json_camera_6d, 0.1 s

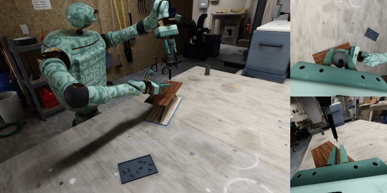R 121 -64 950, 85 -11 51, 51 39 -76, 10. L 132 -230 864, 27 95 14, -85 30 -44, 31. Base. Camera 601, -6 -87 -48
{"right": {"position": [0.121, -0.064, 0.950], "rotation": [0.116, -0.912, -0.393, 0.511, 0.394, -0.764], "gripper": 0.010}, "left": {"position": [0.132, -0.230, 0.864], "rotation": [0.459, -0.002, -0.888, -0.847, 0.298, -0.439], "gripper": 0.031}, "base": [0.000, 0.000, 0.000]}

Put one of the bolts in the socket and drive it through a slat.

{"right": {"position": [0.106, -0.056, 0.940], "rotation": [0.279, -0.901, -0.333, 0.433, 0.427, -0.794], "gripper": 0.007}, "left": {"position": [0.141, -0.223, 0.875], "rotation": [0.459, -0.003, -0.888, -0.847, 0.298, -0.439], "gripper": 0.000}, "base": [0.000, 0.000, 0.000]}
